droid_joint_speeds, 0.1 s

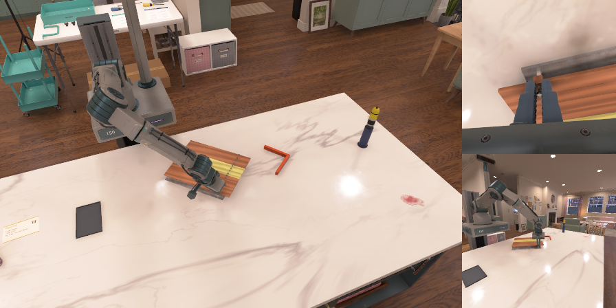R joints 8 72 45 89 -37 41 -80, 542 267 56, -19 29 -94, -83 -55 0, 6. Torso joints 600. Base. Camera 1300 31 1047, -66 26 -70, 38 92 -1

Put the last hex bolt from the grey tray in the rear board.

[0.00, 0.00, 0.00, 0.00, 0.00, 0.00, 0.00, 1.00, 0.000, 0.000, 0.000, 0.00]
